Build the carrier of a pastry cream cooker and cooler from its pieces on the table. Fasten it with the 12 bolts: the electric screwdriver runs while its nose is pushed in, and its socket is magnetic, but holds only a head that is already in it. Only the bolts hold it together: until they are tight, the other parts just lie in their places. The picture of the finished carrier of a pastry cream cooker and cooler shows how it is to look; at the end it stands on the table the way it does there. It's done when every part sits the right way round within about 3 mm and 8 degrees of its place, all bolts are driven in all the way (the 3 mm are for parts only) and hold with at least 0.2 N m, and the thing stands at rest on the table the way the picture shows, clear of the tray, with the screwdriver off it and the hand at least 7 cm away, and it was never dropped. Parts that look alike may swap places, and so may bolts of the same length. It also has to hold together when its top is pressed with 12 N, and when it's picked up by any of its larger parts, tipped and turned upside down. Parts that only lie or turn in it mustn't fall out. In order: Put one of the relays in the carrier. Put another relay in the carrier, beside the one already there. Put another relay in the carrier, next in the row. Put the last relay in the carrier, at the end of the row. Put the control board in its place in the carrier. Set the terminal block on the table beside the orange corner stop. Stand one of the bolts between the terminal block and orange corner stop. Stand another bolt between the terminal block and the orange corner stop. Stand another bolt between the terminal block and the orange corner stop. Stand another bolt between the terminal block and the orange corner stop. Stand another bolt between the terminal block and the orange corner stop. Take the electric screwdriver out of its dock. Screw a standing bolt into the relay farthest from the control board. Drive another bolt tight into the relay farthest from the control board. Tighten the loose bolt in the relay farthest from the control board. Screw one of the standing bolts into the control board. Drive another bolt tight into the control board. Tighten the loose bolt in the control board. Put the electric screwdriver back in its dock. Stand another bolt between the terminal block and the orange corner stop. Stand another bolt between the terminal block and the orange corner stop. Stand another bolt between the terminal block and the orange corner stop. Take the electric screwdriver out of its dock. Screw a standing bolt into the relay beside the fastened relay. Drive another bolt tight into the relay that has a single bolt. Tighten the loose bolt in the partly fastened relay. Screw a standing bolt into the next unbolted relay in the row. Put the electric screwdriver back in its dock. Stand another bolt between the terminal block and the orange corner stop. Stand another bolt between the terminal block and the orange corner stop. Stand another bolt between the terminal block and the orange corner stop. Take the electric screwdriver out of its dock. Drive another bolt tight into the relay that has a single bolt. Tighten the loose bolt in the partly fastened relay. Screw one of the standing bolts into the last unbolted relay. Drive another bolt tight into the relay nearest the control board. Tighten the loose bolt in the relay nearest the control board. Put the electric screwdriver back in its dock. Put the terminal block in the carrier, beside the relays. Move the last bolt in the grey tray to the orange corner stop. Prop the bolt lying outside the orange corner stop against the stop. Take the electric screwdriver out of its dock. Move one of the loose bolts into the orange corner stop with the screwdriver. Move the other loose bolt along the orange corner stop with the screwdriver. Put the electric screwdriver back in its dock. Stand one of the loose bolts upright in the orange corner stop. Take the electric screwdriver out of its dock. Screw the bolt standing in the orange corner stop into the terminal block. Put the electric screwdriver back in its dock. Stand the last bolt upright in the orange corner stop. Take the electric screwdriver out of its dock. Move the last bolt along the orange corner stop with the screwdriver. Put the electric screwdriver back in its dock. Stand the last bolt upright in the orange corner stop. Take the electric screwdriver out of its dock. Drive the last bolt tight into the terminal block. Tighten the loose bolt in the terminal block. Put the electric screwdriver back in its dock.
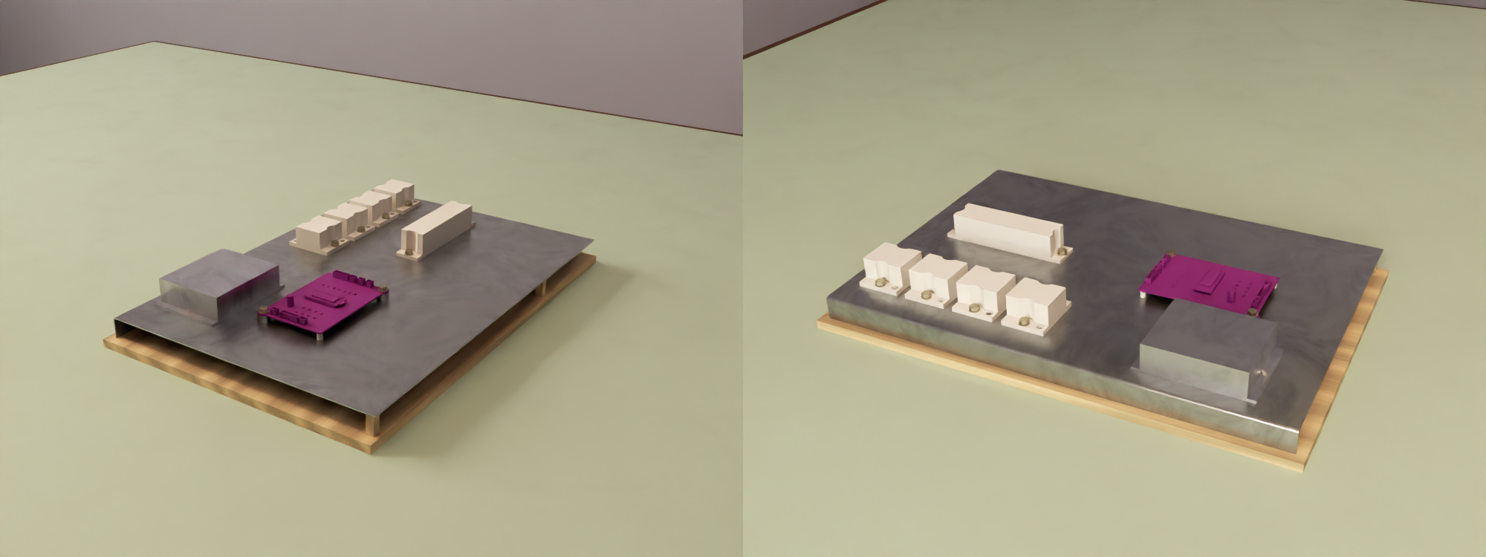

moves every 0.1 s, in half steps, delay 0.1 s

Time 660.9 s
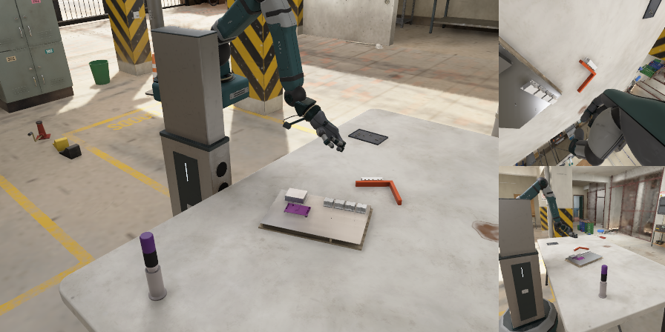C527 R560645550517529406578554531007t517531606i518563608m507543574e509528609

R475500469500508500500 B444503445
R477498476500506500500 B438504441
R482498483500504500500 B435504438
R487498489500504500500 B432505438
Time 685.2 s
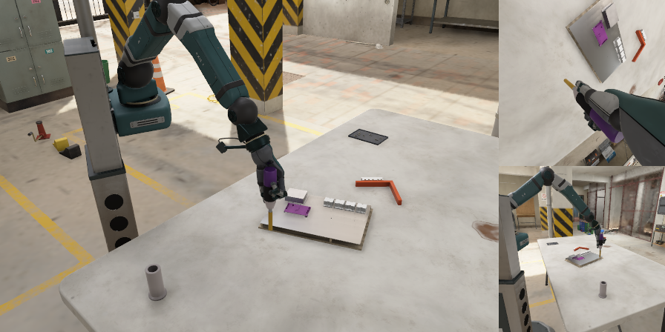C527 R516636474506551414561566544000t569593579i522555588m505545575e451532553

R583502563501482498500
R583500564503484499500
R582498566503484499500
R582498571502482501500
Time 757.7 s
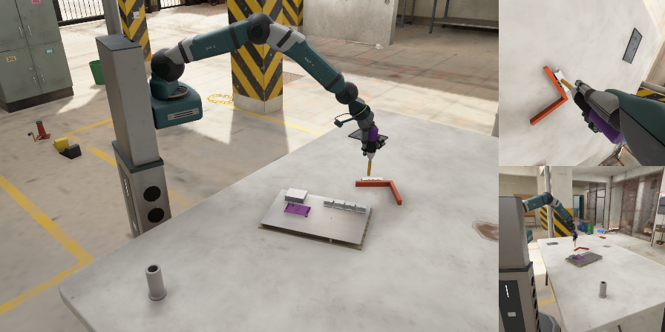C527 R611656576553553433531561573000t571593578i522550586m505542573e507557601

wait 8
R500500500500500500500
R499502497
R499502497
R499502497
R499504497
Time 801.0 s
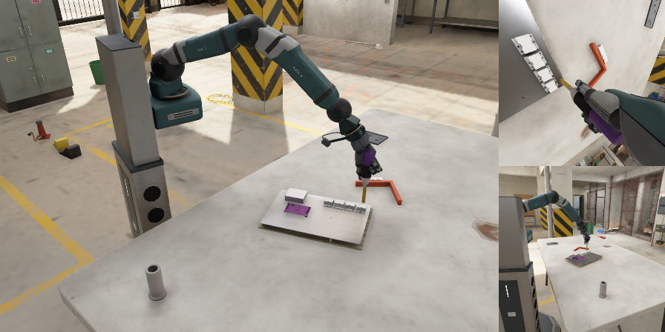C527 R594657531533553422551560562000t571593577i522548585m505541573e501555581

hold
hold
R501498503
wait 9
R501502503
R501506503
R501508503
R501506503
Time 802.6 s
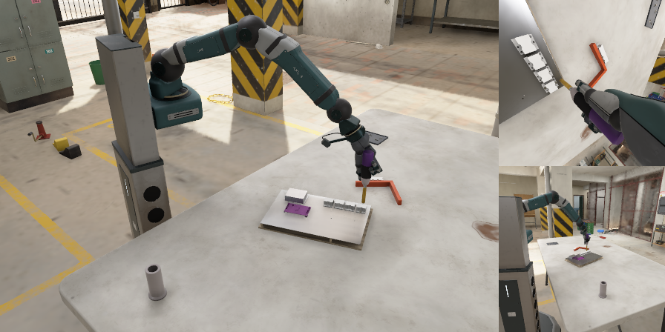C527 R594658531533553422551560562000t571593577i522548585m505541573e501556581

R501504503
R500504504
R500504504
hold
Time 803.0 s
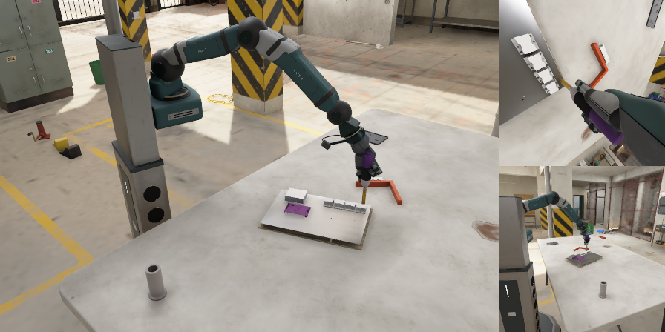C527 R594659531533553422551560562000t571593577i522548585m505541573e501557581

hold
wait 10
R499500502
hold
hold
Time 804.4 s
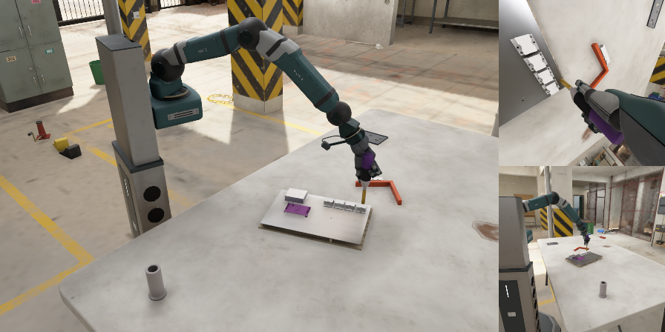C527 R594660531533553422551560562000t571593577i522548585m505541573e502557581

R501498503
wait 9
R501500503
hold
R501500503
hold
hold
hold
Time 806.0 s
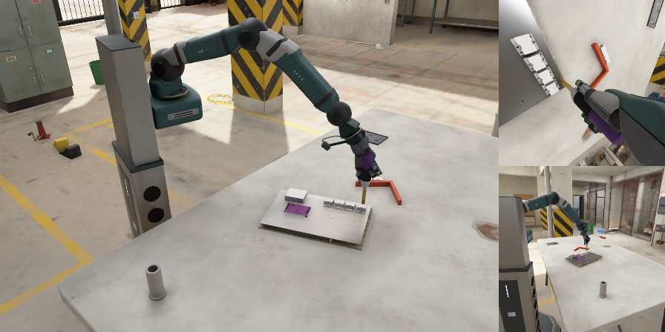C527 R594660532533553422551560562000t571593577i522547585m505541573e502557581

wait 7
R500498500
R500488500
R500476500
R499468494
R496470488500502500500
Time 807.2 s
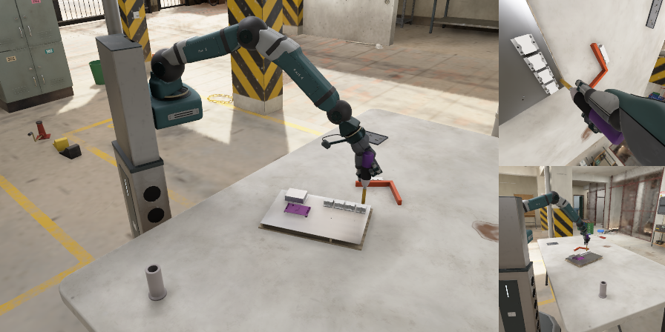C527 R594658531533553422550560562000t571593577i522547585m505541573e501556581

R492488486
R493502489501502498500
R495504492501502498500
R498500499
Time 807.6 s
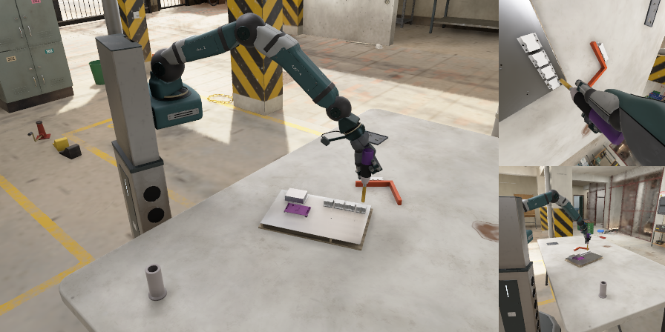C527 R593655528532553421552560561000t571593577i522547585m505541573e500554580

hold
hold
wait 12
R499502502
R499504502
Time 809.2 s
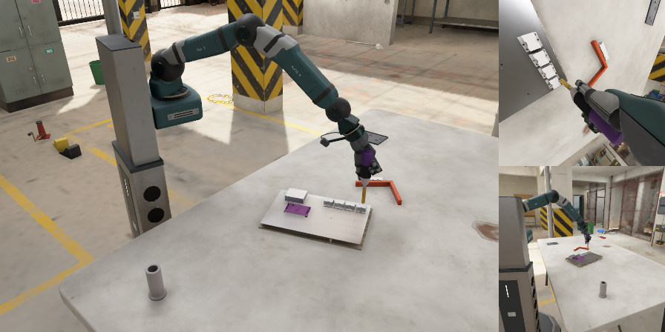C527 R592655528532553421552559561000t571593577i522547585m505541573e500554580

R501506503
R501506503
R499506502
hold
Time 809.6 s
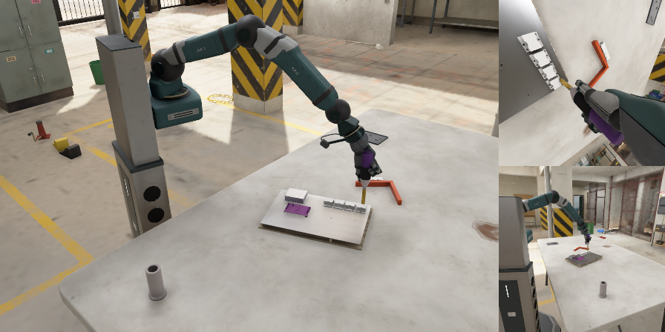C527 R592657528532553421552559561000t571593577i522547585m505541573e500555580

R499500502
hold
R499500502502500501500
R502502501
R502502501
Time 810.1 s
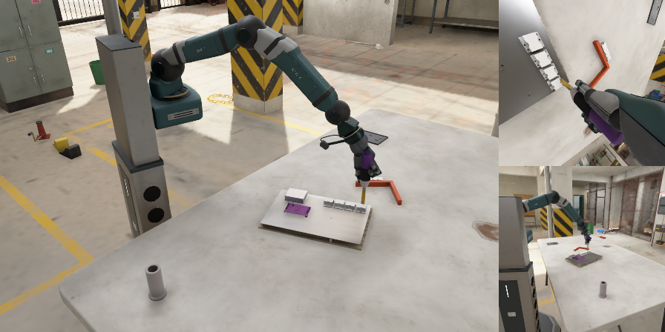C527 R592657528532553421552560561000t571593577i522547585m505541573e500556580

R500502500
R500504500
R500506500
R500506500
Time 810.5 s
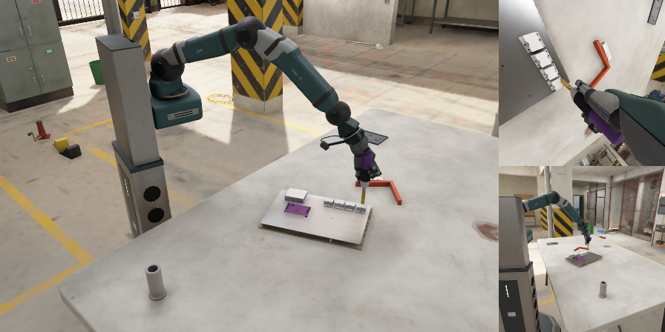C527 R592658528532553421552560561000t571593577i522547585m505541573e501556580

R498508499
R499508497
hold
R498506499
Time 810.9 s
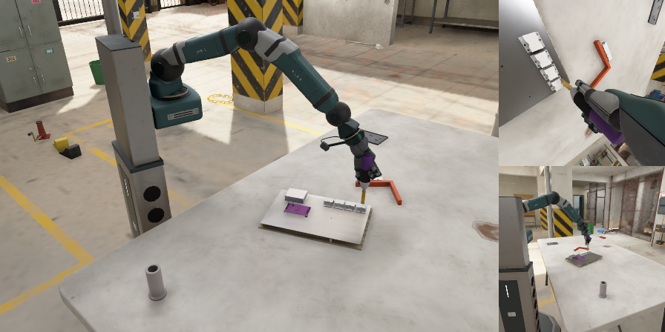C527 R592659528531553421552560561000t571593577i522547585m505541572e501557580

hold
hold
Ri500498494
hold
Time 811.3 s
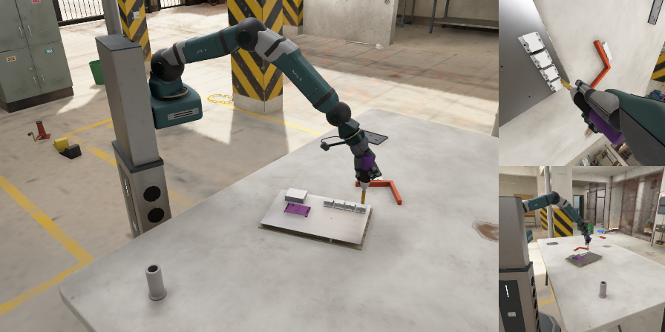C527 R592659528531553422552560561000t571593577i522547585m504541572e501557580

hold
hold
hold
hold
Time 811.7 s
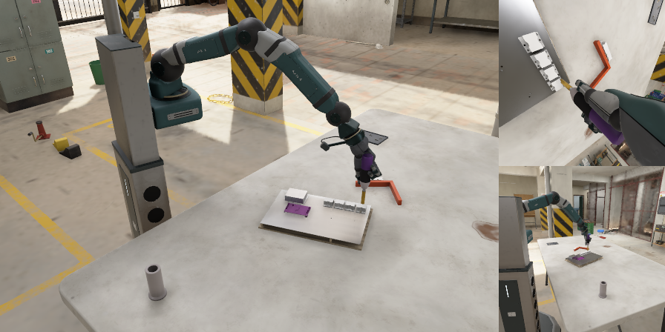C527 R592659528531553422552560561000t571593577i522547585m504541572e501557580

hold
hold
hold
hold
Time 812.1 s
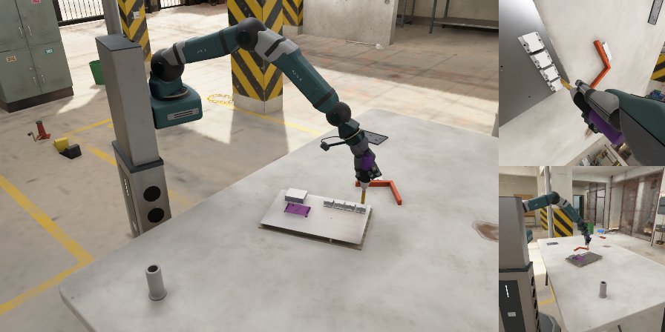C527 R592659528531553422552560561000t571593577i522547585m504541572e501557580

hold
hold
hold
hold
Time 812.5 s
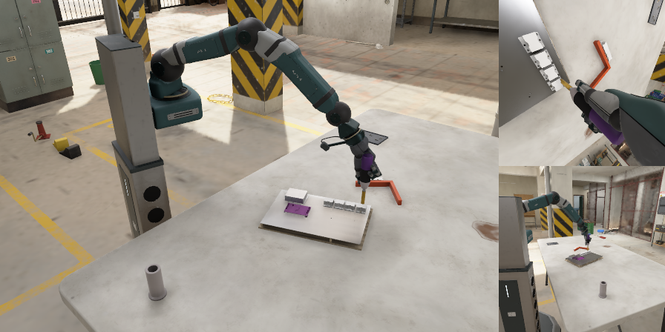C527 R592659528531553422552560561000t571593577i522547585m504541572e501557580

R498508499
R498512499
hold
R498510499
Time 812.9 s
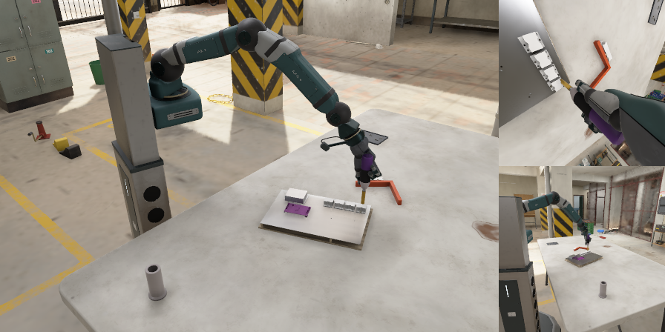C527 R592659528531553422552560561000t571593578i522547585m504541572e501557580

hold
R499510497
hold
R497510498
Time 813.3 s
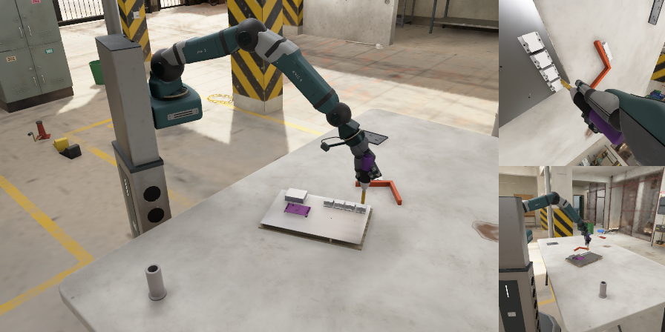C527 R593659528531554422552560561000t571593578i522547585m504541572e501557580

hold
hold
hold
hold
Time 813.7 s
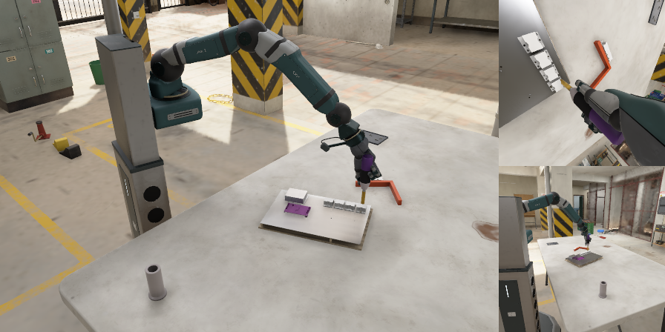C527 R592659528531554422552560561000t571593578i522547585m504541572e501557580

hold
hold
hold
hold
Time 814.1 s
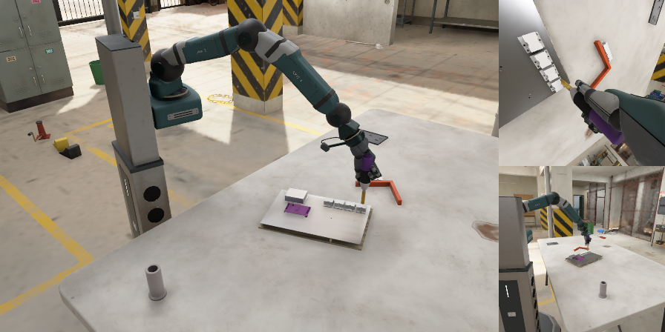C527 R592660528531554422552560561000t571593578i522547585m504541572e501557580

hold
hold
Ri500498493
hold
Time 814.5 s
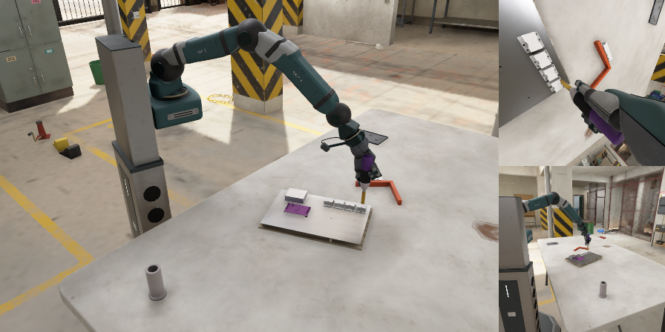C527 R593660528532553422552560561000t571593578i522547585m504541572e501557580

hold
hold
hold
hold
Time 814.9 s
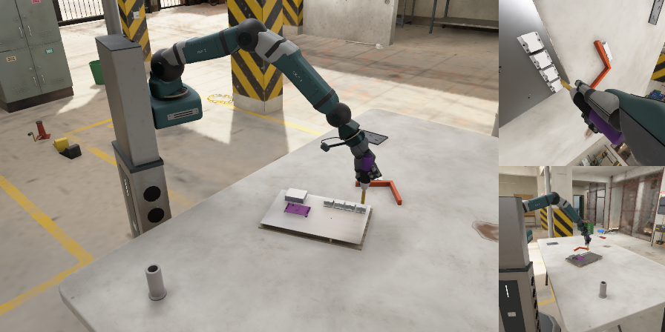C527 R593660528532553422552559561000t571593578i522547585m504541572e501557580

hold
hold
hold
hold
